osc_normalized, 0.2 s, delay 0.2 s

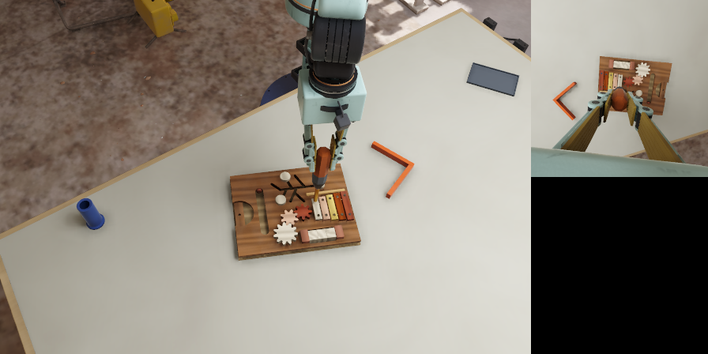R 633 -500 222, 4 -2 -100, -46 -89 0, 33. Base. Camera 1098 -937 1103, -47 29 -83, 54 84 -1

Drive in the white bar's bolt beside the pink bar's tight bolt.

[0.000, 0.000, 0.000, 0.000, 0.000, 0.000, 1.00, 0.000, 0.000, 0.000]
